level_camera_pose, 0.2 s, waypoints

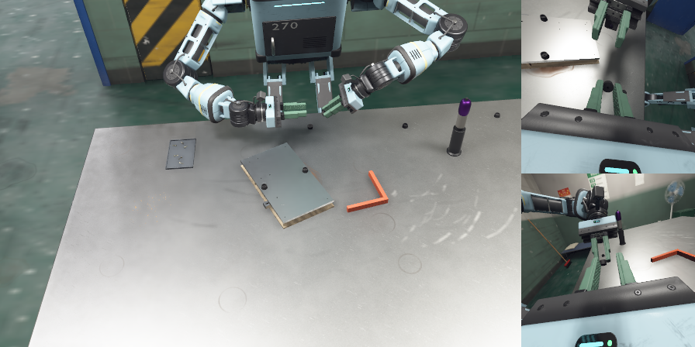R 54 1123 1400, 100 1 1, 1 0 -100, 29. L 137 1154 1424, -79 62 -1, -6 -6 100, 19. Base. Camera 1287, -5 71 70, 100 8 0
R513781600600501501501500400029 L534789606421562499494494600019 B500500500

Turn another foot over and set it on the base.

L531785603406534498497497600017
